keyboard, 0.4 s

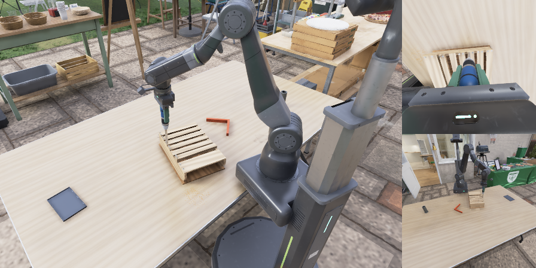R -157 656 976, -1 100 -1, -44 0 90, 32. Base. Camera 1645, 0 61 79, 100 0 0

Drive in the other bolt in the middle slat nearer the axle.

> x32
